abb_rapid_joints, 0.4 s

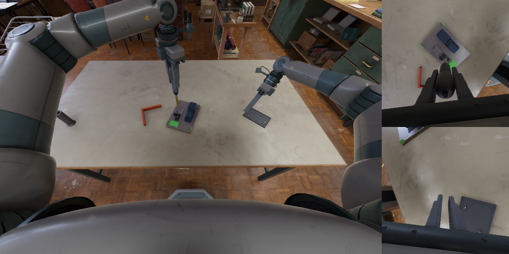R joints 76 49 -88 72 -66 86 -29, 615 -334 79, -29 42 -86, 67 -56 -49, 15. L joints 94 23 -82 94 -86 99 17, 616 70 269, 0 0 -100, -82 -57 0, 34. Torso joints 692. Base. Head -1 56. Camera 127 -2 644, 55 0 -84, -1 -100 0
T_ROB_R: MoveAbsJ [76.1,48.9,-88.2,71.7,-66.3,85.7,-29.1], vmax, fine, tool0;
T_ROB_R: g_MoveTo 15.3;
T_ROB_L: MoveAbsJ [93.6,22.9,-82.3,94.4,-86.4,98.8,16.5], vmax, fine, tool0;
T_ROB_L: g_MoveTo 34.3;
Set_torso [691.9];
Set_base [0.0,0.0,0.0];
Set_head [-0.5,56.5];

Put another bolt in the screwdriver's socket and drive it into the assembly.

T_ROB_R: MoveAbsJ [79.3,49.9,-92.2,72.7,-71.8,85.9,-10.1], vmax, fine, tool0;
T_ROB_R: g_MoveTo 12.3;
T_ROB_L: MoveAbsJ [90.1,25.9,-84.0,96.3,-89.7,96.3,14.8], vmax, fine, tool0;
T_ROB_L: g_MoveTo 24.4;
Set_base [0.1,0.1,0.0];
Set_head [-0.7,56.5];
